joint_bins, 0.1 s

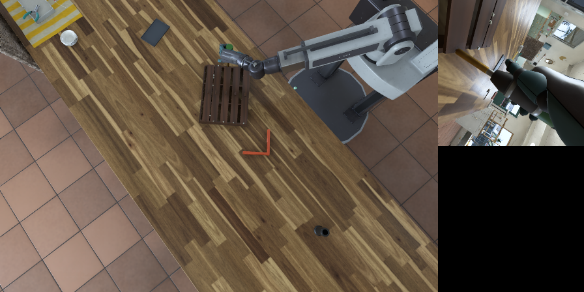R joints 29 73 82 -83 -50 14, 524 -476 162, -47 -84 -27, 88 -46 -10, 0, tips 64 97 78, 21 43 88, 5 34 82, -11 34 77, -28 41 73. Torso joints 663. Base. Camera 1005 122 1434, -11 -17 -98, -79 61 -2

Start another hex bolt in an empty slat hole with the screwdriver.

128 128 128 128 128 128 0 128 128 128 128 128 128 128 128 128 128 128 128 128 128 128 128 128 128 128
